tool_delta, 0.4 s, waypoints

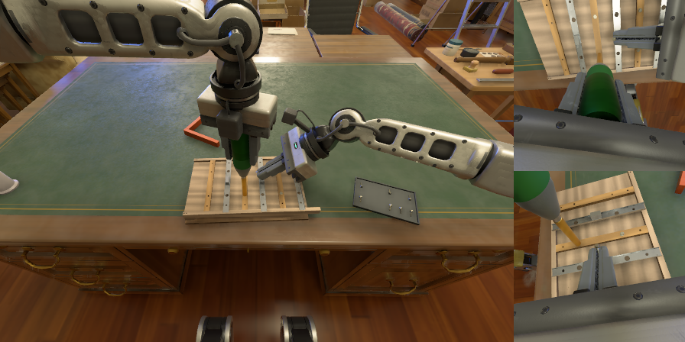R 15 391 322, -76 65 -3, -4 0 100, 2. L -29 288 282, 0 100 0, 95 0 -30, 38. Base. Head 0 50. Camera 461, 0 77 64, 100 0 0

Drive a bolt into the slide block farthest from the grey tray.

R500500500500500501499 L500499503499500500462 B500500500 E500500
